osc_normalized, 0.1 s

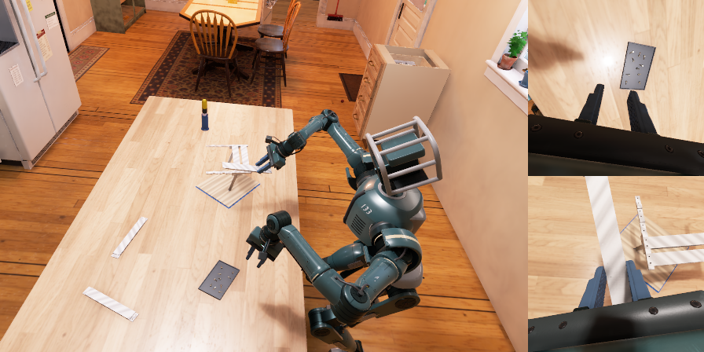R 511 -230 231, 66 0 -75, 22 -96 19, 30. L 505 230 198, 29 -1 -96, 85 -46 26, 35. Base. Camera 536 954 1180, -3 -77 -64, -100 -3 9

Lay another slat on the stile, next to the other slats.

[0.011, -0.009, 0.000, 0.020, 0.008, -0.042, 0.64, 0.000, 0.000, 0.000, 0.000, 0.000, 0.000, 0.36, 0.000, 0.000, 0.000]
